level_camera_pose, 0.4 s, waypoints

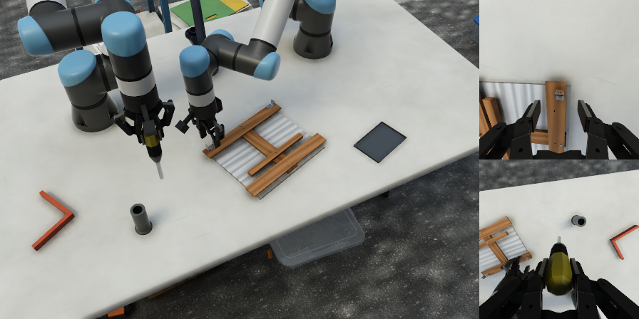R -214 767 687, 1 100 -1, -95 1 -32, 33. L -100 1004 882, 8 99 -8, -68 12 73, 58. Camera 1073, -1 78 62, 100 1 0
R447692422501600499405501468033 L475751471508599492432512573058

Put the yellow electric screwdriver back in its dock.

R433694404501600499405500470022 L475753470508599491432512573058
